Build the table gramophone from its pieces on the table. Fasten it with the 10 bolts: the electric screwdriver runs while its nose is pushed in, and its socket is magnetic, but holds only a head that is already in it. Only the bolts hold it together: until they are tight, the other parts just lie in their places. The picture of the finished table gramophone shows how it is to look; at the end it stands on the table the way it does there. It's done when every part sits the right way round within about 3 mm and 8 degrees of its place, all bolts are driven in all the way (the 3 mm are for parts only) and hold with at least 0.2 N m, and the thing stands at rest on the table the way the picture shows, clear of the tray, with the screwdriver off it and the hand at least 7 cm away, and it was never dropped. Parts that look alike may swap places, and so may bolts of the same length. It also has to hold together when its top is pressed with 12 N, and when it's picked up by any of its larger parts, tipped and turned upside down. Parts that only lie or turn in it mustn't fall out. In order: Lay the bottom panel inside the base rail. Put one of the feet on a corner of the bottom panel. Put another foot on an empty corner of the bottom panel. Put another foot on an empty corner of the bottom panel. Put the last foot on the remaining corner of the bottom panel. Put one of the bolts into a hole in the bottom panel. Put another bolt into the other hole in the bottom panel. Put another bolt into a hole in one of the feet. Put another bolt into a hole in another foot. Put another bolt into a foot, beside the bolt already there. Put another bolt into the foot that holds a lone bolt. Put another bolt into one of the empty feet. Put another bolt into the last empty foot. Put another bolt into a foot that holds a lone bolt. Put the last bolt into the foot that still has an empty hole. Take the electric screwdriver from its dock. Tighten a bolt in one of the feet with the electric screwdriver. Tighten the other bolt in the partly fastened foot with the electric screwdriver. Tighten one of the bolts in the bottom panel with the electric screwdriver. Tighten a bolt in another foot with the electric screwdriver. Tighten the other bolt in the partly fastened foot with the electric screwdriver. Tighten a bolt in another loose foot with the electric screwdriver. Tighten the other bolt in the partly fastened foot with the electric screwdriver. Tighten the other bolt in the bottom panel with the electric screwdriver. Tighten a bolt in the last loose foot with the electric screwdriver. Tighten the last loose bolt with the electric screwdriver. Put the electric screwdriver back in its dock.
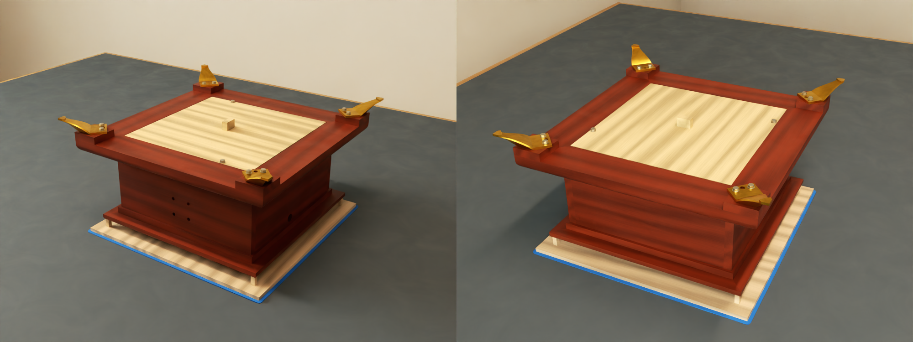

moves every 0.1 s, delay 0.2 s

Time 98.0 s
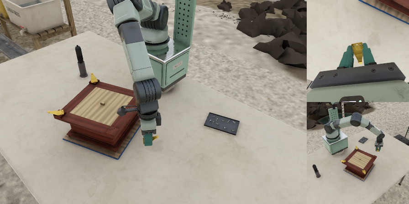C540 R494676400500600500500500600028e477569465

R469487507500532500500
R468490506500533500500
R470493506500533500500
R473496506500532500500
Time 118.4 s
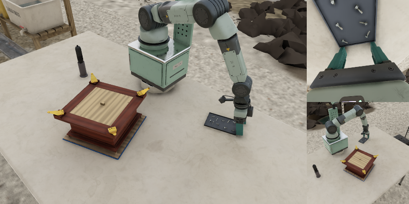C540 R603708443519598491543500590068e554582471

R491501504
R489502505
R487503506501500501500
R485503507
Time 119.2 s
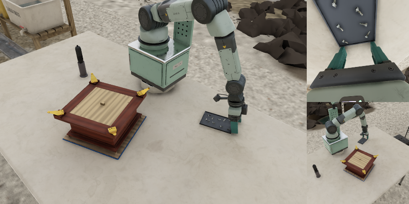C540 R597708446520598491543500590068e552578471

R485502508
R486502507
R486502506
R487501506
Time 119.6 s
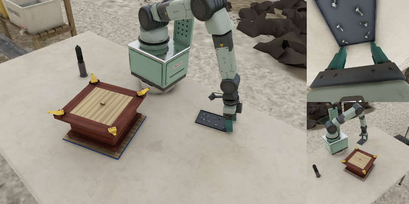C540 R592708449520598491543500590068e551576472

R488501505
R491501504
R493501503
R495501502
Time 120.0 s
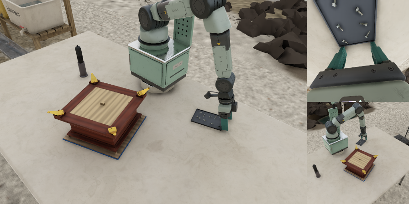C540 R588708450520598491543500590068e551575472

R496502502
R496502502
hold
hold
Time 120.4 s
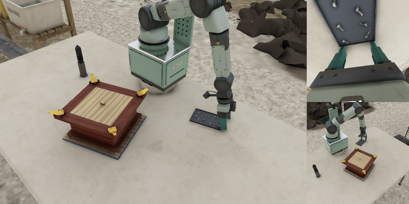C540 R587708451520598491543500590068e550574472

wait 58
R497501501
R498500501
R499499501
R499498501
R499496501500499501500
R498494501500498503500
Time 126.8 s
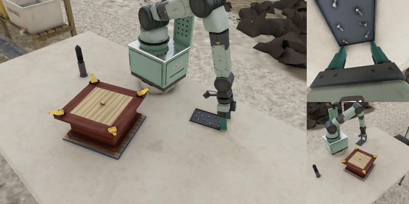C540 R587707451519598491543500590068e550574472

R498494503501493507500
R495496506503484515500
R492498509503478522500
R491499510501476524500
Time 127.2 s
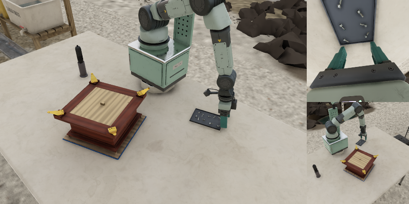C540 R586705452508600495532502595068e551573473

R492499508500480520500e518509509
R496500504500490511500e504507499
Re495505492
R498500502500496505462
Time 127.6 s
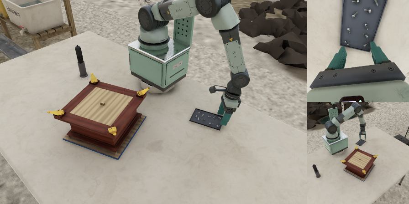C540 R582705456482598494504506600068e556576476

R494498505499487515500
R492498508497479522500
R491498509495476525500
R490497507494477525500e533517526
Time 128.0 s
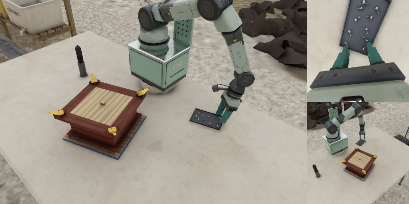C540 R580704458465593488485507599037e562579479

R491497507492478525500
R493496506491478525500
R494495505489478525500
R495495504489480523500e524525525
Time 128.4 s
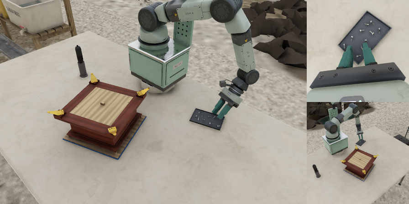C540 R577703460442573463450505587030e576587492

R497496503489484518500e513525510
R498499502492489512500e506520502
R499503502496494506500
R500503500
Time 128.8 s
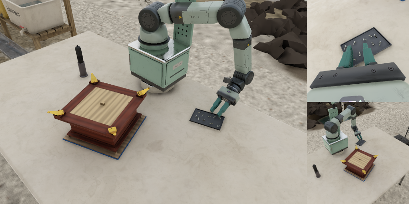C540 R575701462438548438430500571030e583596498

R500502500
hold
hold
hold
hold
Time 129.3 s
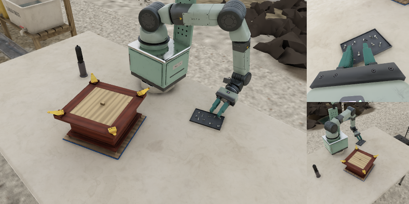C540 R575702462438547437429500570030e583598499

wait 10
R500500500500500500480
hold
R501500500
hold
hold
R500501500
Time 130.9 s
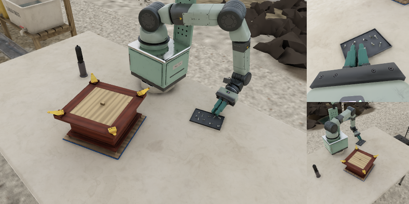C540 R575702462438547437429500570010e584598499

R500503500
R500505500e498505495
R500505500
R499505499
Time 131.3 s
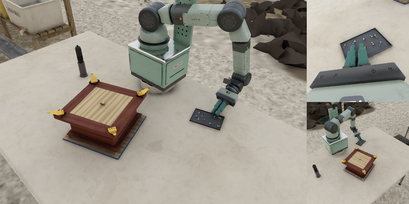C540 R575703462438547437429500570010e583599498

R499505499
R500504500
R500503500
R500502500
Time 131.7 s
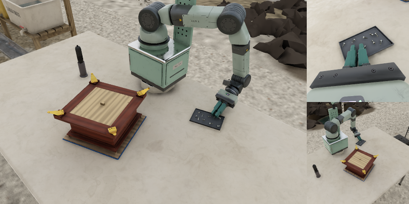C540 R575705462438547437429500570010e583601497

R500502500
R500502500
R500500500
hold
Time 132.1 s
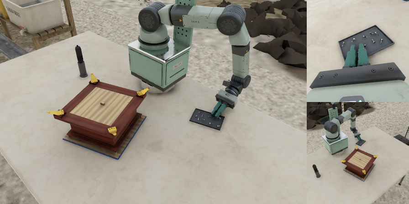C540 R575706462438547437429500570010e584602497

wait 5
R500501501
R500502501500500500490
hold
R500502500
hold
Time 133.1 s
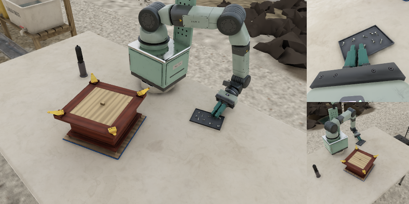C540 R575706462438546437429500570006e584602497

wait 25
R500501500
R500499500
R500493500
R499485499501501500500
R494473498504505501500
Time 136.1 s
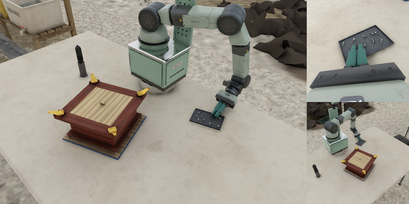C540 R575706462438547437429500570006e583601497

R487464496508509502500
R480463493513514502500
R474466491517517501500
R470471492518519499500
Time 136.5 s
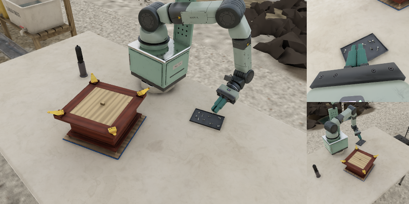C540 R571693460432551447435493576006e576587491

R467474492518519497500
R465477492517519494500
R463480492517519492500
R462482493515518490500
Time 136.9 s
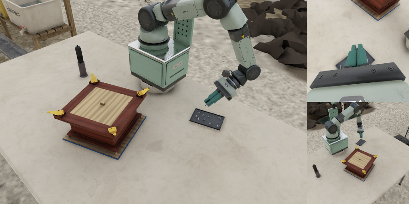C540 R558681457424563483457472586006e557574478

R460484494514518488500
R461487495511518486500
R461490494509518485500
R461492494507517484500
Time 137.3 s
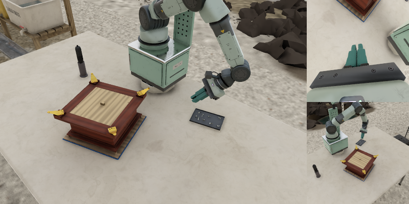C540 R541673454435574517476458588006e533564469

R461493495505517484500
R460494495501517484500
R458495495499517483500
R457496496496516484500
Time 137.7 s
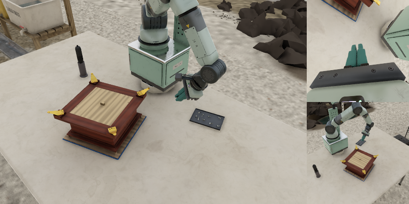C540 R524670451462584538488455588006e508557469

R456496497493516484500
R457498499491516486500
R456500500489517488500
R457501500487516490500
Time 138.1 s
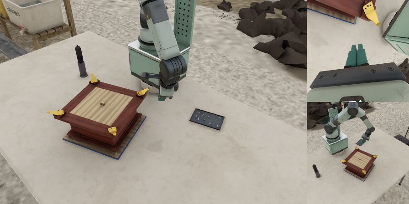C540 R506668450494593537500463593006e485550477

R455502500485517492500
R457503501484517495500
R457503502483517498500
R466504504486515500500
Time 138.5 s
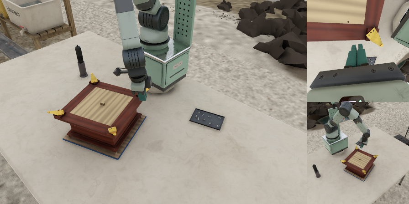C540 R486669450514598516521481596006e469546491

R474504505490512501500
R485504504494507501500
R495503501
R500502500
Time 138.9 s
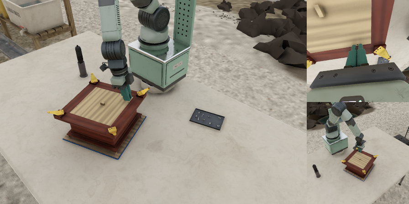C540 R473670451516599494540499592006e463544498

hold
hold
hold
hold
hold
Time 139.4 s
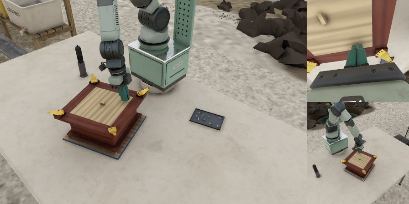C540 R473671451515599494540500592006e463544498

hold
R500501500
R501503501
R501504501
R500504500
R500503500
R500503500
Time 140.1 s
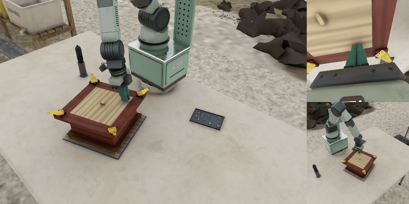C540 R473672452515599494540500592006e463545497

R500503501
R500503500
R500503500
hold
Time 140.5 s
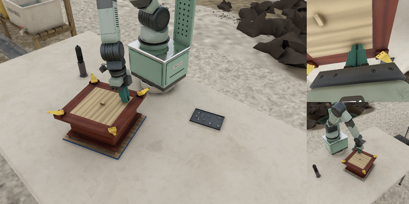C540 R473674452515599494540500592006e462545496

hold
R500500500
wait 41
R500500500500500500514
R500500500500500500505
hold
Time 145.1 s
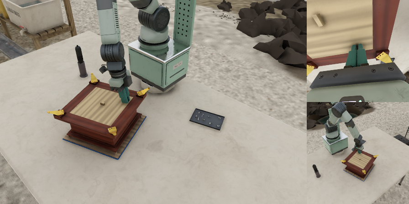C540 R473674452515599494540500592008e462545496

R500499500
R500497500
R500493500
R501490501500500500519
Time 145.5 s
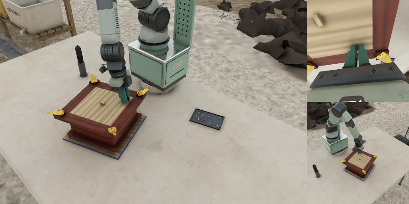C540 R473673452515599494540500592011e462545497

R512488500505494501500
R527486498512487503500
R537488497516482506500
R540492497516481509500
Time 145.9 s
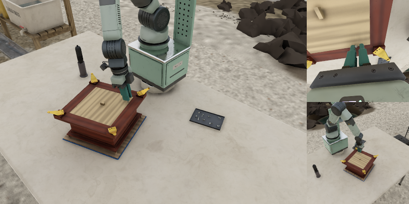C540 R478668451513599503531493595026e468543496

R542495498514482511500
R543497500511482513500
R542499502508482515500
R542500502506482516500
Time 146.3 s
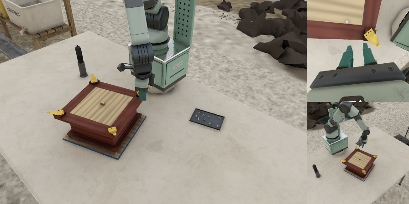C540 R496666451493597525507476597030e485544484

R542503502504481517500
R540506503501481517500
R539508505498481517500
R540510506496480517500
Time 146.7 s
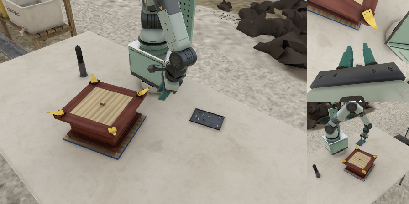C540 R514667452462589524487469594030e507549477

R539511506493480516500
R539512507491480515500
R538513508489480513500
R537515508488479511500
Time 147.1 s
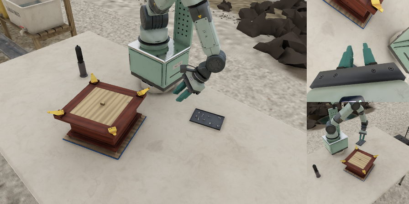C540 R532671455437578501466472590030e532556476

R536518509487478510500
R534521510485478508500
R533525512484477505500
R530527511485477503500
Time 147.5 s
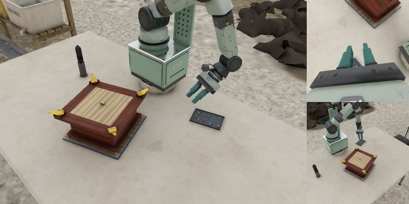C540 R547679459432564464442483580030e556566483

R528531511485477502500
R525533509486478500500
R518533508490484499500
R510531505495491499500e518537508
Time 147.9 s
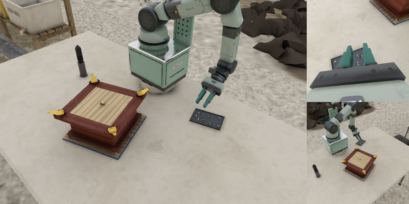C540 R559692463448550431419496558030e577583496

R504522503
R501511501e501513496
R501504500
R500502500500500500500
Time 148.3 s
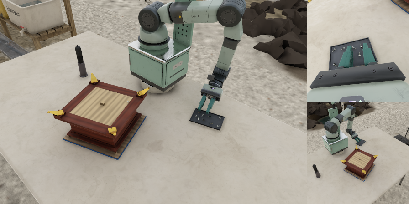C540 R562702465455547424414499551030e582594497

hold
hold
hold
hold
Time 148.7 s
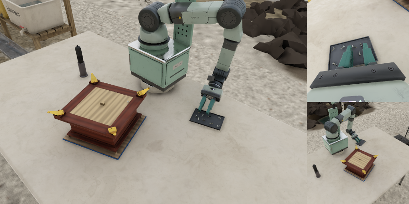C540 R562702465455547424414500551030e582594497

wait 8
R500500500500500500480
R499500500500499500500
R499500499500497500500
R500501499
R500502500
R500504500
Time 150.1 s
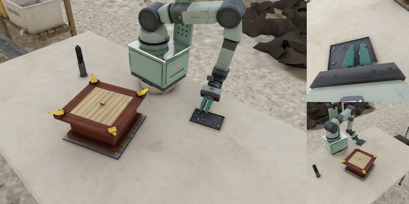C540 R562702465457547423413500549010e582594497

R500505500
R500505500
R500505500
R500504500
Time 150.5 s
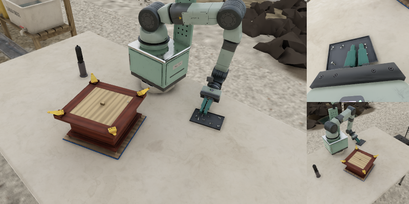C540 R562704465457547423413499549010e582596497

R500503501
R500502501
R500502500
R500502500
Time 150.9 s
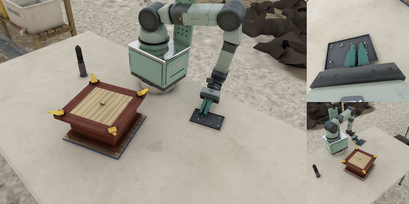C540 R562706465457547423413499549010e583598497

R500500500
hold
hold
hold
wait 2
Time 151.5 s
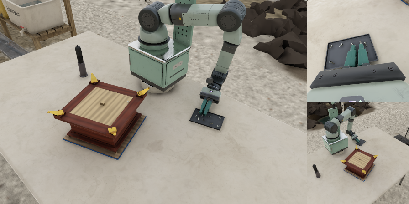C540 R562706465457547423413500549010e583598497

hold
R500501500
R500501500500500500490
hold
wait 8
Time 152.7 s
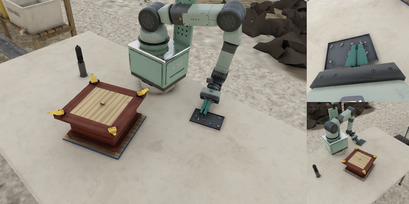C540 R562706465457547423413500549006e583598497

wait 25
R499499500
R499493500
R499485500
R492472498501504503500
R483461494503508506500
R474460491507513508500
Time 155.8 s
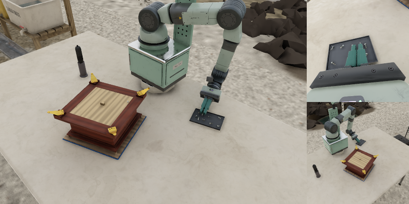C540 R561701465456547424413499549006e581591497

R467466490509516510500
R462470489511517510500
R458473488513518508500
R457476488513517506500
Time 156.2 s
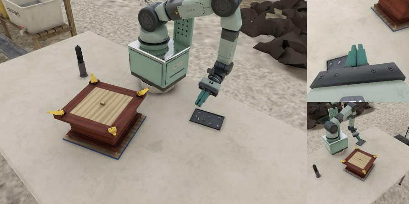C540 R549685461436548439426482564006e568576488

R457479489513516505500
R456481490515517503500
R456484491515516500500
R455486491514516498500
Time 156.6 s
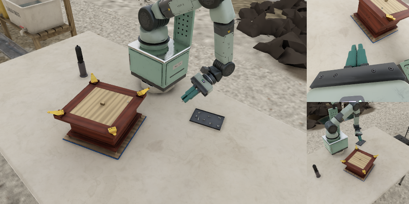C540 R530675456420551468446462575006e551566478

R455487491514515497500
R456488492514514495500
R454488493514515493500
R454491494513514491500
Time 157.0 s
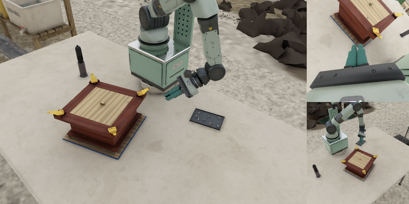C540 R511669452418558500462447576006e531559472

R454493494511513489500
R456494495510512488500
R457494495509512487500
R455496495507512485500
